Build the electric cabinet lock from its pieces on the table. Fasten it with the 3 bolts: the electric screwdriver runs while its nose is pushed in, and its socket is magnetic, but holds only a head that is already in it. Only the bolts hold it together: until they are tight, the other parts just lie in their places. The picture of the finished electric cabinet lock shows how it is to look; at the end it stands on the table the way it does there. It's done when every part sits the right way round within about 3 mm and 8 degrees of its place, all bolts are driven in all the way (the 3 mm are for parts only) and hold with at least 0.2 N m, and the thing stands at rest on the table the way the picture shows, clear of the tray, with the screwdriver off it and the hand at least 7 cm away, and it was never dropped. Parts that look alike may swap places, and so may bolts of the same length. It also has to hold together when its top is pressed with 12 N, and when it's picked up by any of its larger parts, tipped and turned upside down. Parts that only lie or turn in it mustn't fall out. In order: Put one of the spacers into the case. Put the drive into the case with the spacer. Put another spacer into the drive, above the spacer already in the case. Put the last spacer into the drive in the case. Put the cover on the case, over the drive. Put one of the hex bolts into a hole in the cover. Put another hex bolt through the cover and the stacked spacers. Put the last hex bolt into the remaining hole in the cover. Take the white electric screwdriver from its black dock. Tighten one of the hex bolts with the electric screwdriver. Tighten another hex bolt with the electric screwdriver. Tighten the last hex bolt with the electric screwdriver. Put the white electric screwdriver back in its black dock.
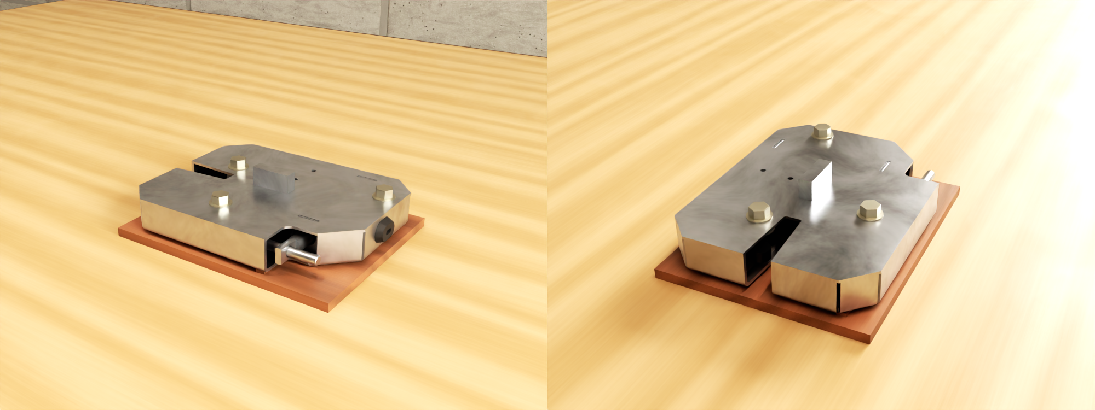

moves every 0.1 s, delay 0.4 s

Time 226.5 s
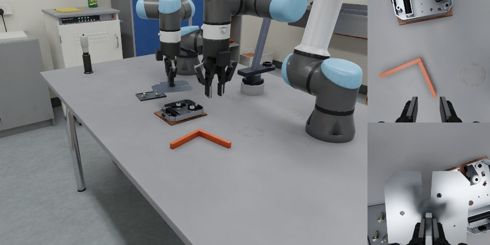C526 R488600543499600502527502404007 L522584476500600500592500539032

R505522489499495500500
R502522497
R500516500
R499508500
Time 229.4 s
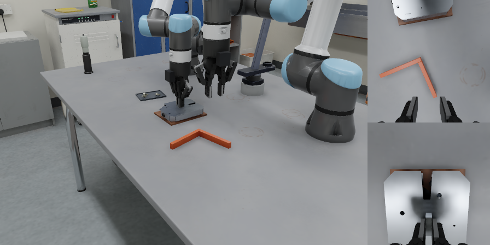C526 R496612523499600501554501416007 L522584476500600500592500539032

R501500499
R502500500
R501500501
R500500502
R499500501
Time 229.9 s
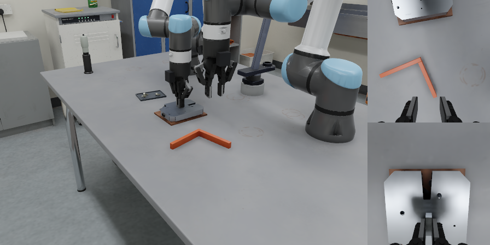C526 R496612523500600501554501416007 L522584476500600500592500539032

R498500500
hold
R500500500
hold
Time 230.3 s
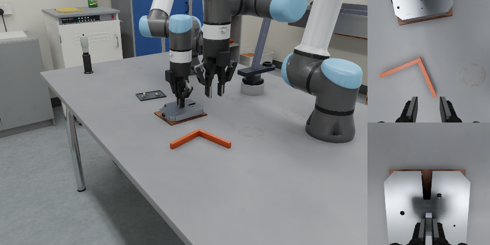C526 R496612523499600500554501416007 L522584476500600500592500539032

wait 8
R500501500500500500514
hold
hold
hold
hold
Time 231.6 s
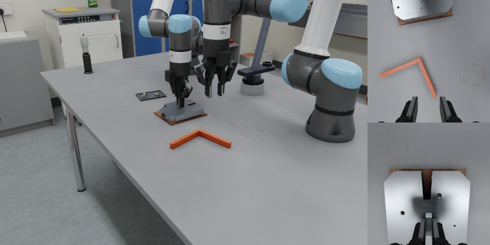C526 R496612523499600501554501416007 L522584476500600500592500539032

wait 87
R500496500
R500486500
R500477502500501500506
R496474511500506500500
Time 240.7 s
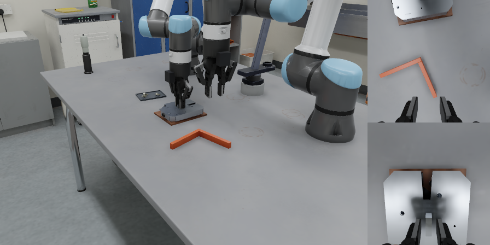C526 R496613523499600501554501416022 L522584476500600500592500539032

R491477522500511500500
R487489531500515499500
R484498536501518500503
R483501537501518500500
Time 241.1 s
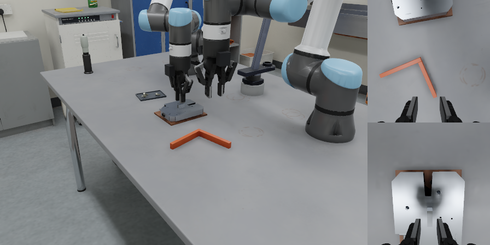C526 R496606524499600500552501415028 L522584476500600500592500539032

R483500537500518500503
R483500537500518500500
R483501537501517500503
R481501538501518500500
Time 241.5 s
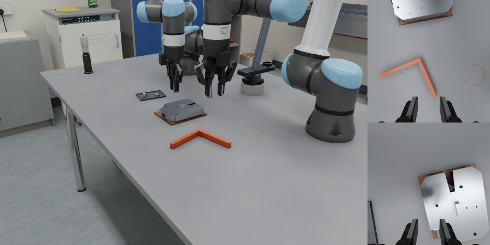C526 R490601539500600500531500405031 L522584476500600500592500539032

R482501535501517501500
R484501532501516501500
R487500526501513500503
R491499518501509500500
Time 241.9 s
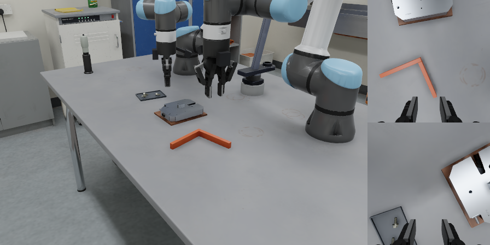C526 R482602555501600499504499400037 L522584476500600500592500539032

R495500511501505501500
R498500505501502501500
hold
R499500500
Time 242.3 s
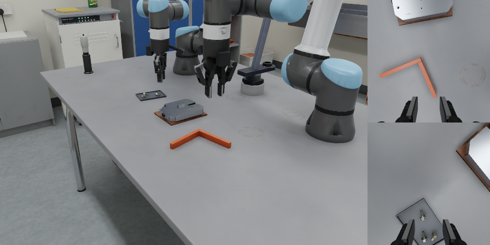C526 R476602568501600499482499402040 L522584476500600500592500539032

hold
hold
hold
hold
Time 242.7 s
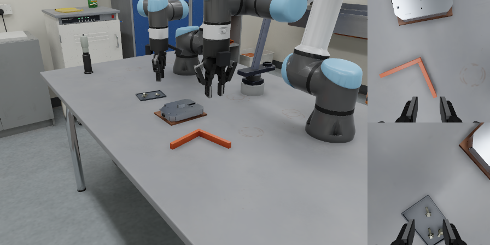C526 R475602570500600500479500402040 L522584476500600500592500539032

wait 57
R499501499501501502503
R496502497504502507503
R494503496507503511496
R492504496509504514500
R491505496509505515500
R491505496508505516497
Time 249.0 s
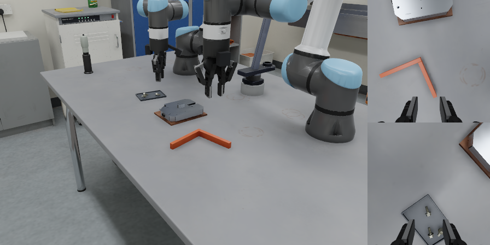C526 R474602570499600501478500402040 L522584476500600500592500539032

R492505497508504516495
R492505496508504516500
R491505496508504516497
R491504496508504516500
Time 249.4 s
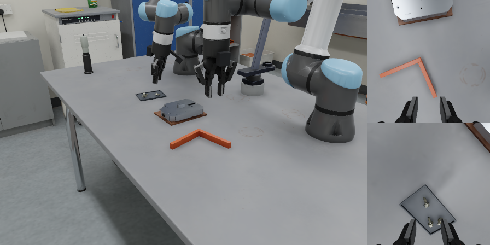C526 R471603568480597513472507404036 L522584476500600500592500539032

R492504496508504517500
R492504496507503517500
R492505496507503516495
R492506496507503517500
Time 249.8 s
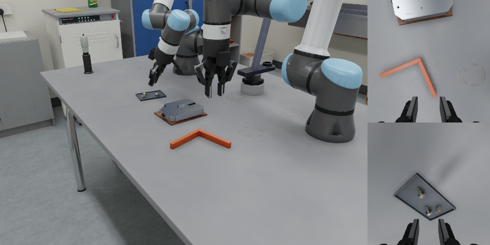C526 R467605567459587527463511408028 L522584476500600500592500539032

R494509496506502515500
R497512498503501508500
R499512499501500503500
R500506500500500501500
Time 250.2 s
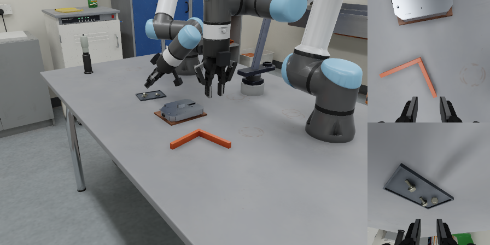C526 R464607565441571538455511411023 L522584476500600500592500539032

hold
hold
hold
hold
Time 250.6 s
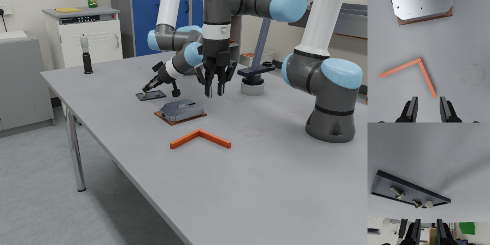C526 R462611563433560543452509413023 L522584476500600500592500539032

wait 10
R499501500500500500503
R497505502500500500503
R495509504500499500494
R495510504
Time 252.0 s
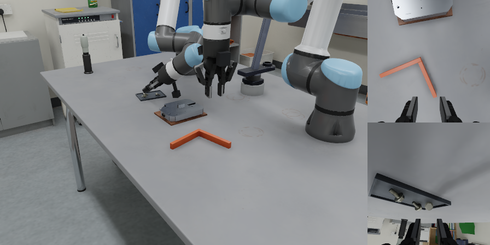C526 R462612563433560543452509413023 L522584476500600500592500539032

R496509504
R497507503
R498505502
R498504501
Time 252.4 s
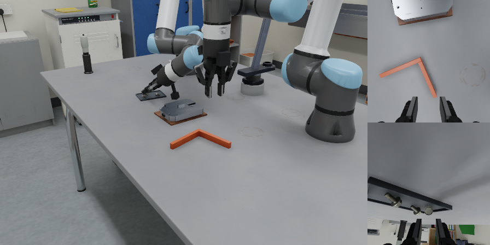C526 R460614565432560543453509412020 L522584476500600500592500539032

R498503501
R499502501
hold
hold
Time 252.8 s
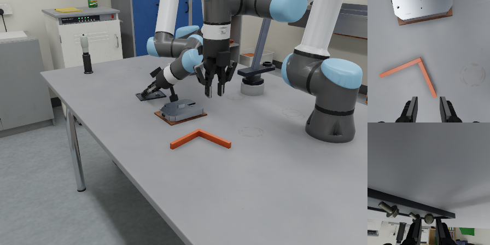C526 R459617566432560543453509412020 L522584476500600500592500539032

R500500500500500500480
hold
hold
hold
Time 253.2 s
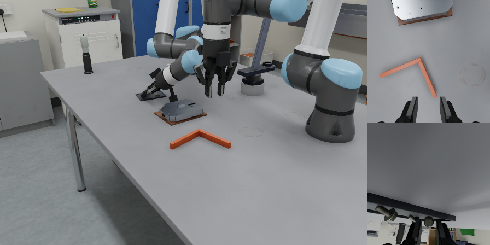C526 R459618566432560543453509412020 L522584476500600500592500539032

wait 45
R500499500
R500490500
R500478499
R503468494498500496500
R506464489496500492500
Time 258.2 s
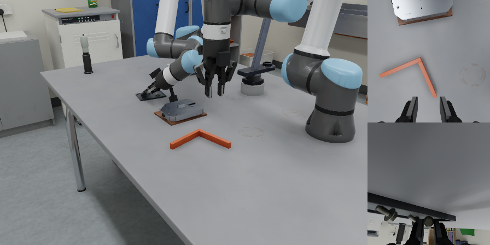C526 R459618566432560543453509412013 L522584476500600500592500539032

R508472481494500488500
R510483475492500485500
R512492472492500484500
R512497470491499483500
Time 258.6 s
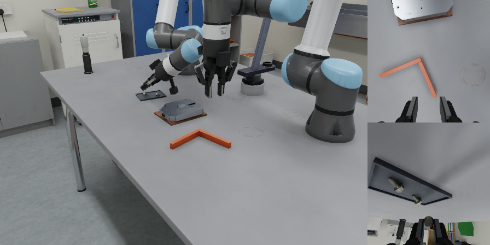C526 R460608564434563541454509412013 L522584476500600500592500539032

R511500471490499483500
R512500472490499483500
R512499472490499482500
R512498471490499482500
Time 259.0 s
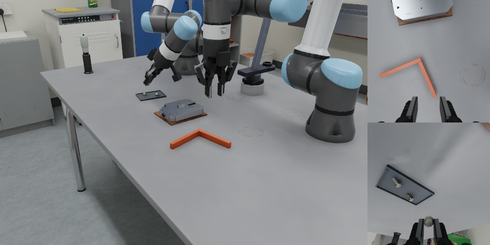C526 R464601553450580533456509411013 L522584476500600500592500539032

R513498471490499483500
R514498471490499483500
R513499471490500483500
R513500472490500483500
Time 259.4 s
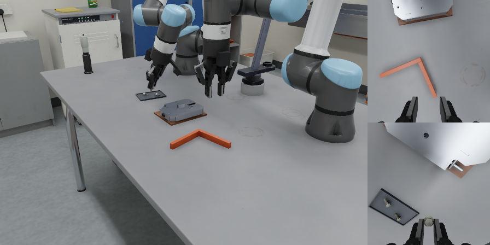C526 R469601541472594520459507409013 L522584476500600500592500539032

R513500472490499483500
R514500471490499483500
R513501471490499483500
R513503472489499483500
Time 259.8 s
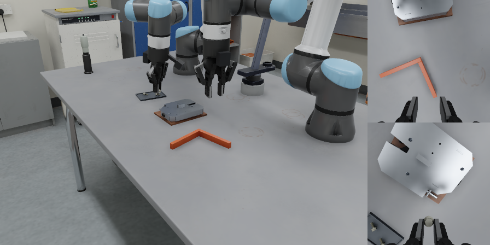C526 R475600529495600506461504408013 L522584476500600500592500539032

R511510479491500487500
R507519487494500491500
R504522493497500495500
R501518497
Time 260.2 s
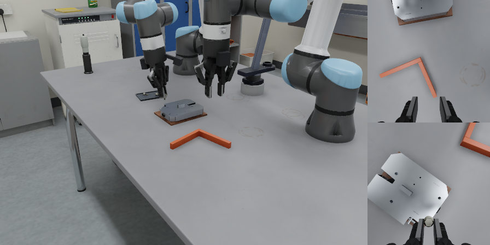C526 R481600516520598492464500407013 L522584476500600500592500539032

R500511500
hold
hold
R500500500
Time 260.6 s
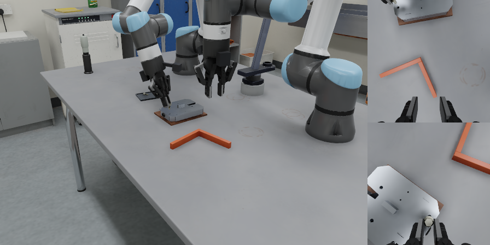C526 R484607511531594485464497407013 L522584476500600500592500539032

hold
hold
hold
hold
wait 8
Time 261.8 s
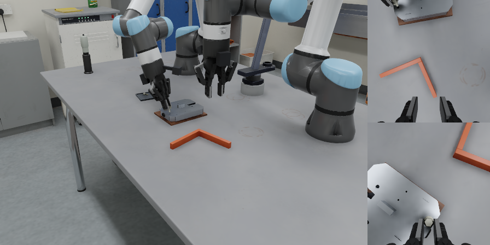C526 R484609511531594485463497407013 L522584476500600500592500539032

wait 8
R500502500
R500503499
R500503499
R500502500
R500502500
R500502499
R501502499
hold
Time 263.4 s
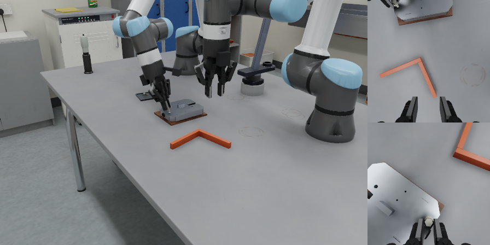C526 R484610511531594485463497407013 L522584476500600500592500539032

R500501500
R500502500
R500503500
R500502500
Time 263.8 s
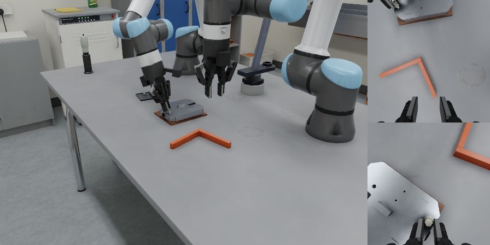C526 R484611511531594485463497407013 L522584476500600500592500539032

hold
hold
hold
hold
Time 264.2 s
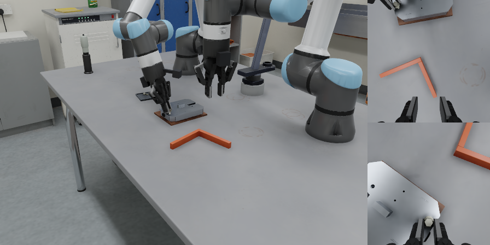C526 R484612511531594485463497407013 L522584476500600500592500539032

hold
hold
hold
hold
R500500500500500500514
R500500500500500500508
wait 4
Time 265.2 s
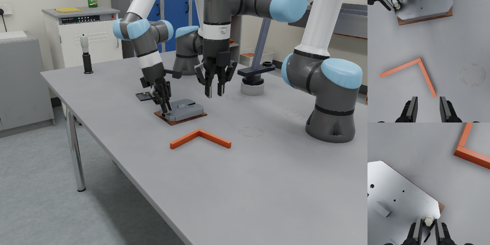C526 R484612511531594485463497407029 L522584476500600500592500539032

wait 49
R500498500
R500488501
R500478501500501500500
R498474503502505498500
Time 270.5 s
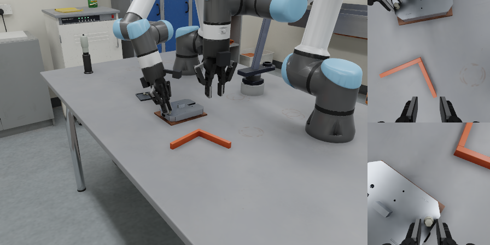C526 R484612511531594485463497407022 L522584476500600500592500539032

R496479507504509496500
R494488510506512495500
R493496512507514494500
R494500513508515494500
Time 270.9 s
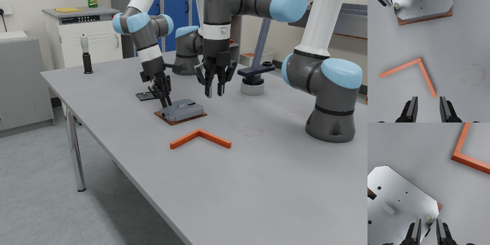C526 R484606511531594485462497408022 L522584476500600500592500539032

R494500514508516494500
R493500514508516494500
R494500514509515494500
R494500513509514494500
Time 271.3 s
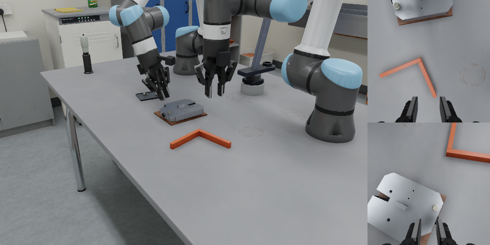C526 R482601516535593486445509417022 L522584476500600500592500539032

R494500513509514494500
R493501513509515494500
R493501513509515495500
R492500513510515495500
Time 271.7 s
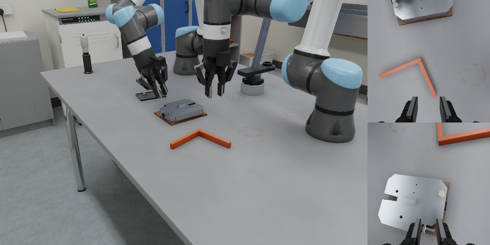C526 R479601522541591489428524435022 L522584476500600500592500539032

R493500513510514495500
R493500513510514495500
R493500513510514495500
R494501513510514495500
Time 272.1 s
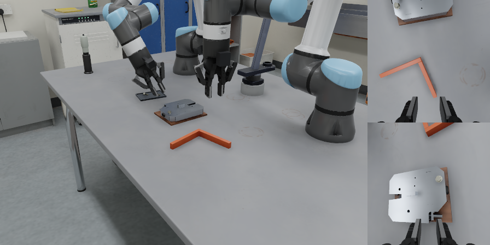C526 R476601528546588491418538457022 L522584476500600500592500539032

R493501513511514495500
R493501514511514495500
R493501513511513495500
R494500513512513496500
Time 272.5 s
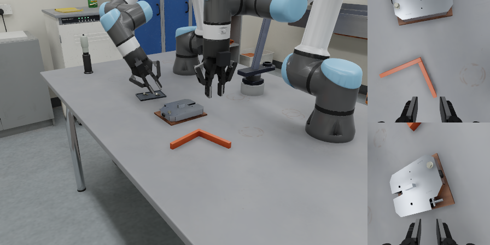C526 R473601534551586493415549482022 L522584476500600500592500539032

R493499513512514496500
R493499513511513496500
R493501513512513495500
R493501513512513495500
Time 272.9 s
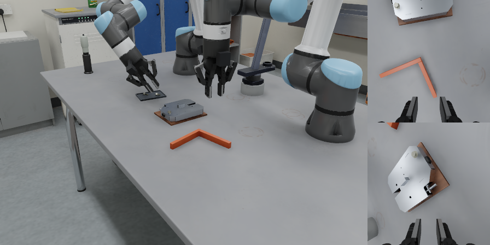C526 R470602540556583496418556510022 L522584476500600500592500539032

R493500513512513496500
R493500513513512496500
R493501513513512496500
R493501513513512496500
